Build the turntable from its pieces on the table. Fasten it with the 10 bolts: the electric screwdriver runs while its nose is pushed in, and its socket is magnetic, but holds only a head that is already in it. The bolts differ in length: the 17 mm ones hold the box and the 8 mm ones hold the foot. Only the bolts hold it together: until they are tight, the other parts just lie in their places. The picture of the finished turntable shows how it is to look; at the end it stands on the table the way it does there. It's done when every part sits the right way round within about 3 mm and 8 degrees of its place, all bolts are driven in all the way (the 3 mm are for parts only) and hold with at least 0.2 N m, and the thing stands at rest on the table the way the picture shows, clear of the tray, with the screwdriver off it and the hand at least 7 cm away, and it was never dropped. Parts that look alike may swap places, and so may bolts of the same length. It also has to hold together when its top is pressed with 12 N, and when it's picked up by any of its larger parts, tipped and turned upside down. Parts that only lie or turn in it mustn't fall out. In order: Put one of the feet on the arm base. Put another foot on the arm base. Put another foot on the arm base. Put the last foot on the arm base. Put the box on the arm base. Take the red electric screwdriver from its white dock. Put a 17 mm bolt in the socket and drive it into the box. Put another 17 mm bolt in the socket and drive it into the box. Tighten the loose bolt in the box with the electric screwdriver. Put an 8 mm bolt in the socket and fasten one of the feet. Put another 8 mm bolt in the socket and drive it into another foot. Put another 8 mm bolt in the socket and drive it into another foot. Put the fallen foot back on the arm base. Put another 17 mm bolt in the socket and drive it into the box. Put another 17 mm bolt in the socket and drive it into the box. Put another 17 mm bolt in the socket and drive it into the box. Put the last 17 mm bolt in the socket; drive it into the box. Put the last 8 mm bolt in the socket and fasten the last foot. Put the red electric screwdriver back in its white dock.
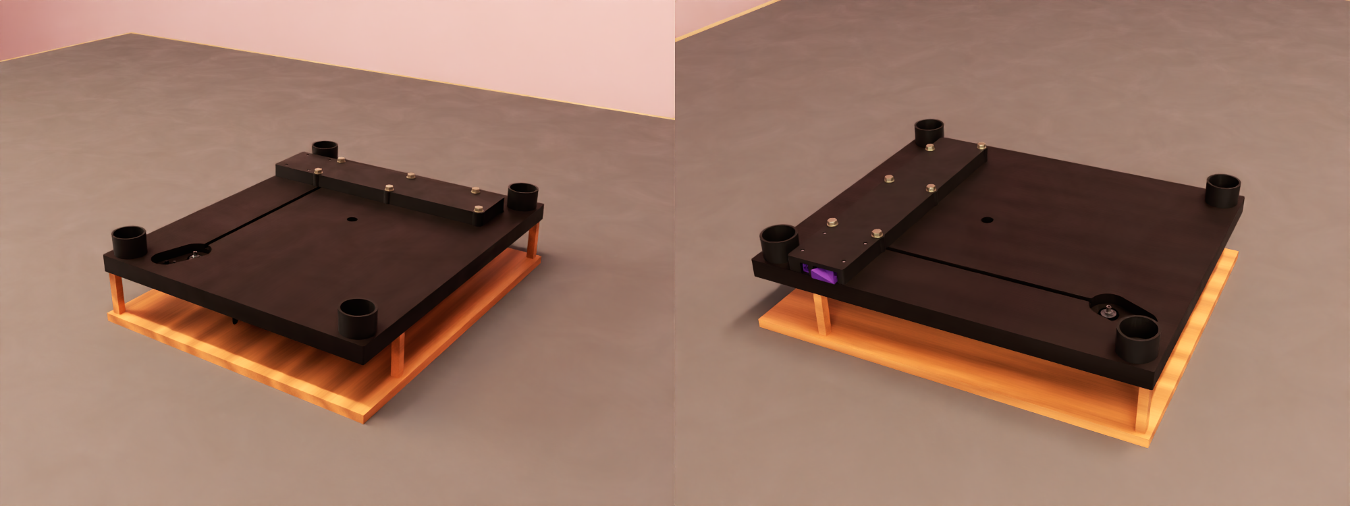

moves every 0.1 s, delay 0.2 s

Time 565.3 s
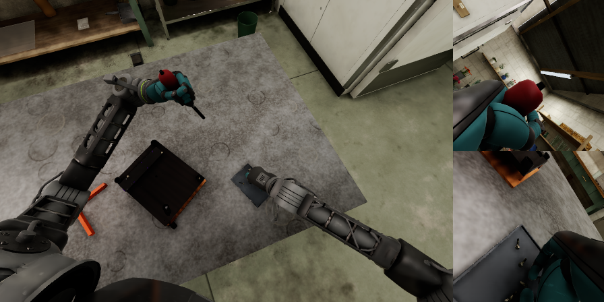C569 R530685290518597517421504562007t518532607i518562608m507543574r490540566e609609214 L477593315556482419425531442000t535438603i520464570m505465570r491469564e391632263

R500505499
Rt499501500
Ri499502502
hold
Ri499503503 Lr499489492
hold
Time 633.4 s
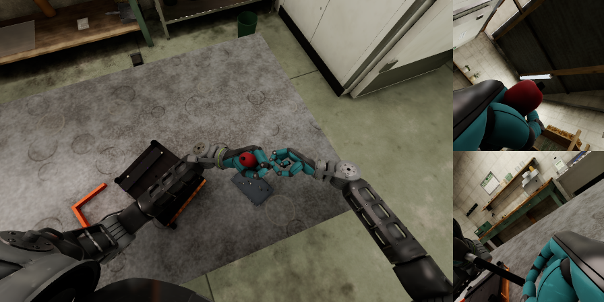C569 R536654294408527471469497595000t518541605i519554608m507545563r490543556e608616203 L524613274553480418434552445000t535438603i520464570m505465569r491469564e419648241

R500500498508512503500e487520472
R499500499508512503500e484521474
R499500499508513503500i501496497
R500500499507513503500e482518475
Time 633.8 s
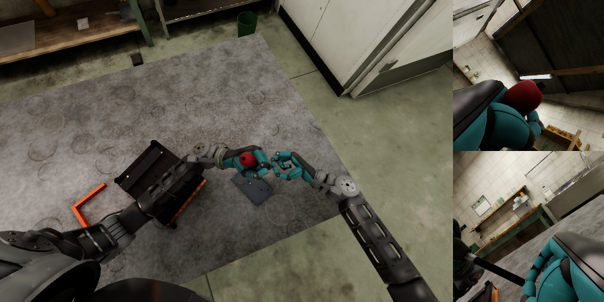C569 R536654294404526491487486598000t518541605i519554608m507545563r490543556e605623191 L524613274553480418434552445000t535438603i520464570m505465569r491469564e418648241

R500500499507512503500e477519476 Li501490486
R499500499507512502500t500503499i501495497
R498500499508513502500e470520478
R499500499507512503500e464522478
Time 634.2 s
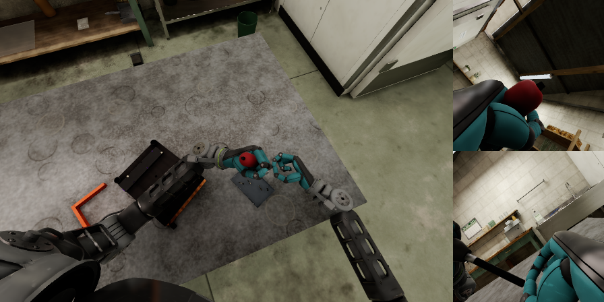C569 R536653295403522512506475597000t518543604i519553607m507545563r490543556e597630181 L524613274553480418434552445000t535438603i520464570m505465569r491469564e418648241

R499501499505508502500
R499500500t500501500i500497499m500500501
Rm500499502r500499502
Rt500502500
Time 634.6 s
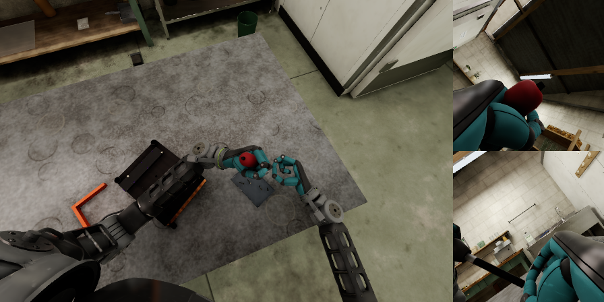C569 R536653295406517529522466591000t518542604i519553607m507545563r490543556e585638173 L524613274553480418434552445000t535438603i520464570m505465569r491469564e418648241

Rt500503499i501496498
Rt500504499 Li502490486
Ri501495497m500501500r500500499 Lr499489492
Rt500504498m500501499
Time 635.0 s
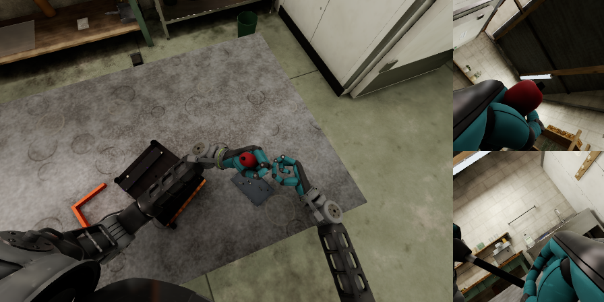C569 R536653295406517530523466591000t518542605i519553608m507544565r490542558e584638172 L524613274553480418434552445000t535438603i520464570m505465569r491469564e418648241

hold
Rt501503499i501496498
R500500500t500502499m500499501r500500501
Rm500499502
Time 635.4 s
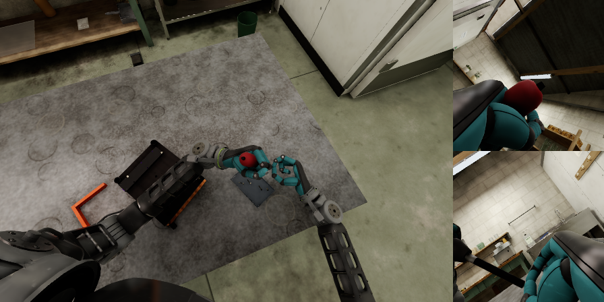C569 R536653295406517530523466591000t518543605i519553608m507545564r490542557e584638172 L524613274553480418434552445000t535438603i520464570m505465570r491468564e418648241

R501501500
R501503500t500503499 Lr499490491
R501503500500501500500i501495497m500500499
Rt501504498r500500499
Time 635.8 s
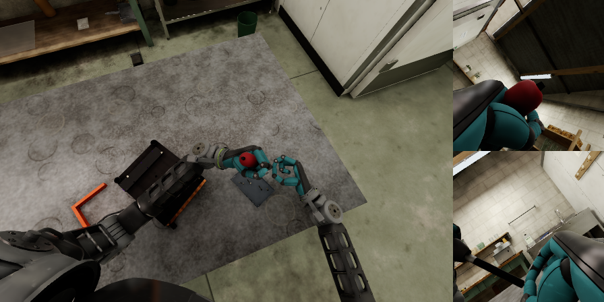C569 R536653295406517530523466591000t518542605i519553608m507544566r490542558e584638172 L524613274553480418434552445000t535438603i520464570m505465570r491468564e418648241

Rm500501498
hold
Rt500504498
hold
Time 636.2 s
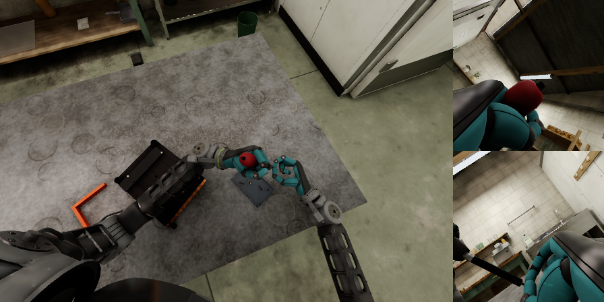C569 R537654295406517531524466591000t518543605i520553608m507545564r490542557e584638172 L524613274553480418434552445000t535438603i520464570m505465570r491469564e418648241

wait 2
R500501501
R501502501
R502503500
R503504501r499501499
R502504501
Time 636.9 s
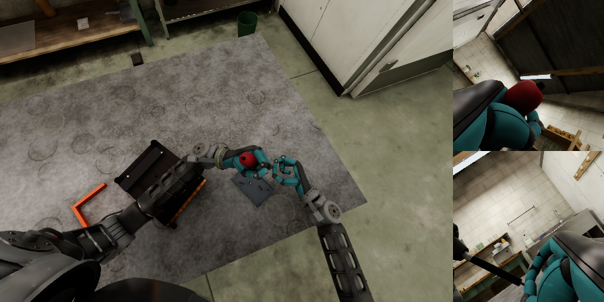C569 R537654295406517531523466591000t518543605i520553608m507545564r490542557e584638172 L524613274553480418434552445000t535438603i520464570m505465570r491469564e418648241

R501503501m500500499
R500500500i500495497 Lm501492488
hold
hold
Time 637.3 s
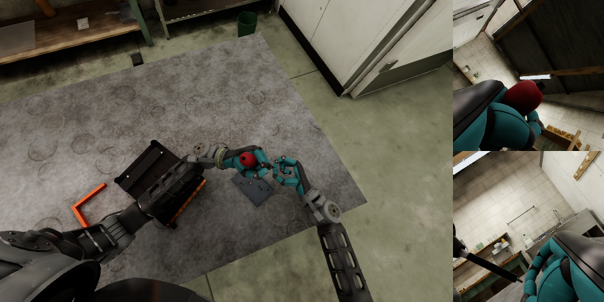C569 R537656296406517530523466591000t518543605i520552608m507545563r489543556e583639173 L524613274553480418434552445000t535438603i520464570m505465570r491468564e419648241

Rt501505498
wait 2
Ri501494497
hold
Lm500491489
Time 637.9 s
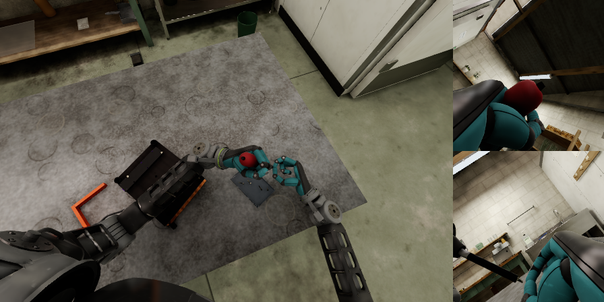C569 R537656296406517531523466591000t517543605i519553608m507545563r489543556e583639173 L524613274553480418434552445000t535438603i520464570m506465569r491469564e419648241

hold
Rt501505497 Li501490486
hold
hold
hold
hold
Lr499490490
hold
hold
Lm500492488
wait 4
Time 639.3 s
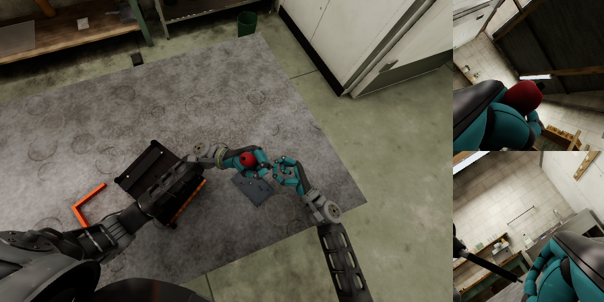C569 R537656296406517531523466591000t517543606i519552608m507545563r489543556e583639173 L524613274553480418434552445000t535438603i519464570m505465569r491469564e419648241

hold
hold
Lr499489491
Li502490486m500491489
hold
hold
hold
Lr500490491
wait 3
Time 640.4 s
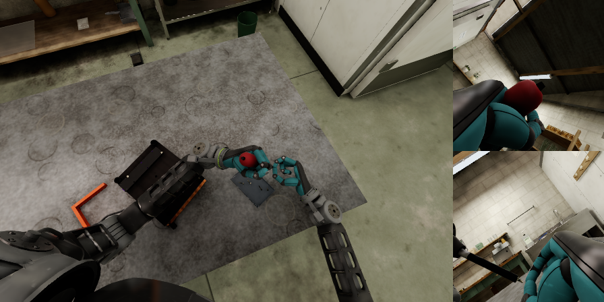C569 R537656296406517531523466591000t517543606i519552608m507545563r489543556e583639173 L524613274553480418434552445000t535438603i520464570m505465570r491469564e419648241

hold
hold
hold
Lr499490491
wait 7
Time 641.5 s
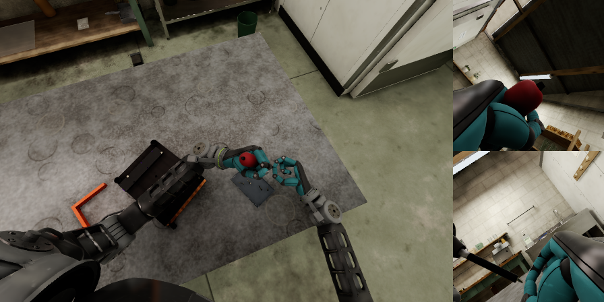C569 R537656296406517531523466591000t517543606i519552608m507545563r489543556e583639173 L524613274553480418434552445000t535438603i520464570m505465570r491469564e419648241

hold
hold
hold
hold
hold
hold
Lr499490491
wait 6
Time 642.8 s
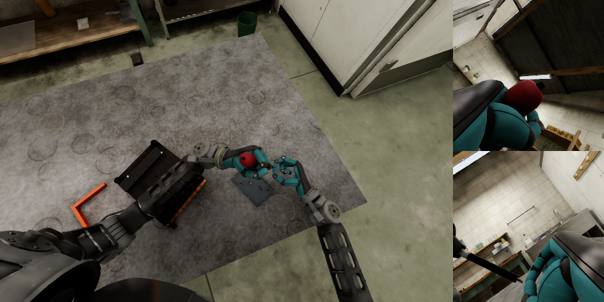C569 R537656296406517531523466591000t517543606i519552608m507545563r489543556e583639173 L524613274553480418434552445000t535438603i520464570m505465570r491469564e419648241

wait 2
Rt501504498i501496497m500500501
Rt500498500i500501499m500501503r501498504
Rt500491502i499508500m500499508r500499506
Rt500489501i499510500m500498509r501497507
Rr500498506
Rm500499503r500499504
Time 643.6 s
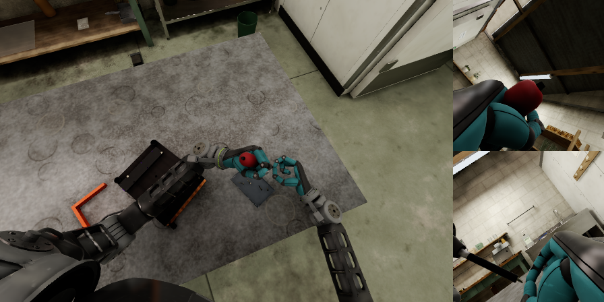C569 R537656296406517531523466591000t517540606i519555608m507545566r490542560e583639173 L524613274553480418434552445000t535438603i520464570m505465570r491469564e419648241

Rm499500502
hold
Rm500501501
hold
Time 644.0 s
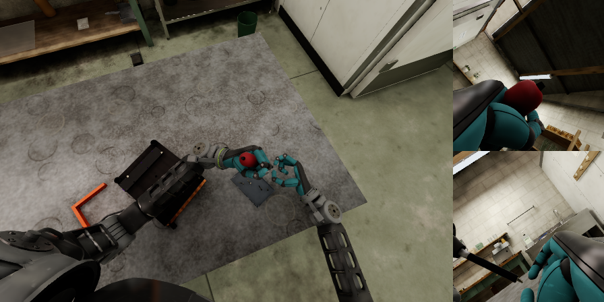C569 R537656296406517531523466591007t517532606i518563608m506543573r490540566e583639173 L524613274553480418434552445000t535438603i520464570m505465570r491469564e419648241

R501500500 L499498500
R503499499 L498495499
R508498498 L496492498
R513497496 L494489497
R512491496 L494483497
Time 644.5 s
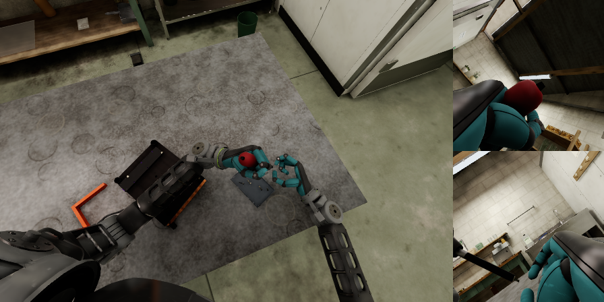C569 R538655295406517530523466591007t517532606i518563608m506544574r490540566e583639172 L523611274553480418434552445000t535438603i520464570m505465570r491469564e418648241

R506481497 L497476498
R502474500 L498471499
R502471502 L499469500
R502477502e514491500 L499476500m500492488
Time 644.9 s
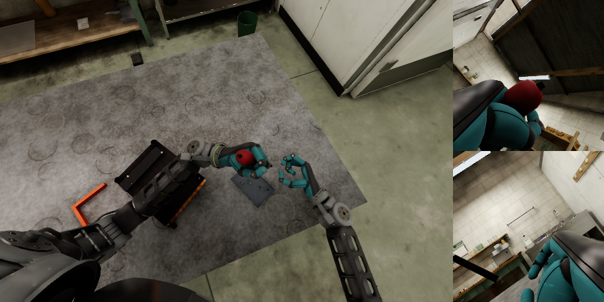C569 R542650294406517531524466591007t517532606i518563608m506544574r490540566e587636170 L521603273553480418434552445000t535438603i520464570m505465570r491469564e416647241

R501489500 L499488500
hold
hold
Li501490485
